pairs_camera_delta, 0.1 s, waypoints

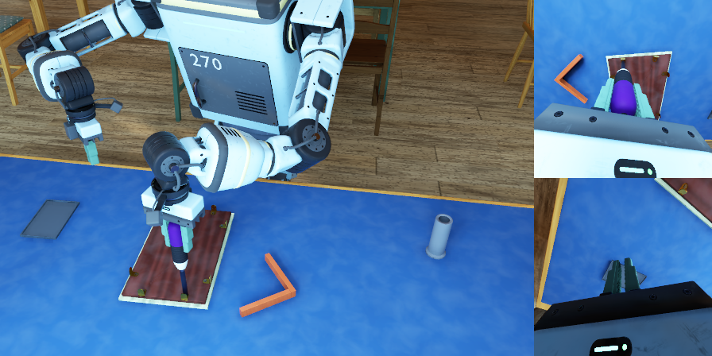R -447 -50 1302, 1 81 58, 58 47 -67, 8. L -178 130 1026, 1 81 59, -91 -24 34, 32. Base. Camera 878, 0 -81 -59

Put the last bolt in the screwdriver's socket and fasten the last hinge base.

R: position x=+0 y=+1 z=+0 rotation rx=+0.1 ry=+0.0 rz=+0.0 grip=+1 | L: position x=+12 y=-3 z=+9 rotation rx=-3.1 ry=-2.7 rz=+3.6 grip=-32 | base forward=+0 left=+0 turn_left=+0.0
